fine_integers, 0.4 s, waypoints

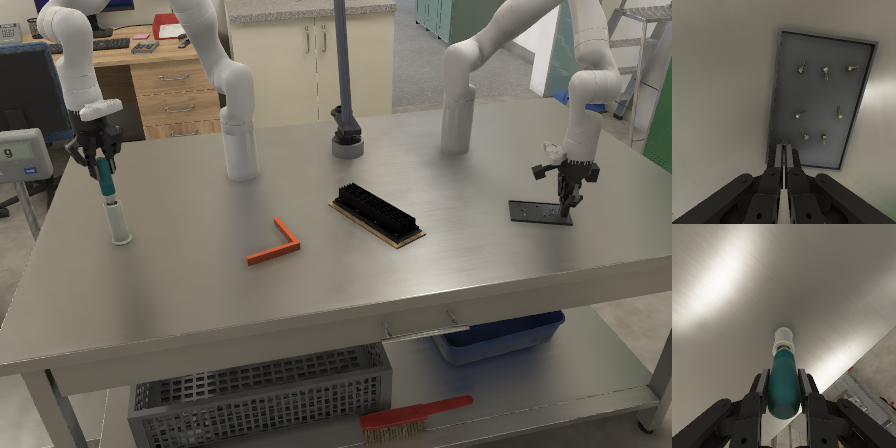R 338 -649 203, 0 0 -100, 64 -77 0, 31. L 520 427 38, -1 -2 -100, -96 27 0, 2. Camera 1579 -364 778, -82 17 -54, 21 98 -2
33766,-64895,20321,29507,10703,-38,3057,52048,42668,3765,18895,-24885,106,175

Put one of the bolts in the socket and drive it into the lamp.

33910,-65047,29034,29516,10693,-36,0,50154,37436,9909,17274,-23298,2365,0
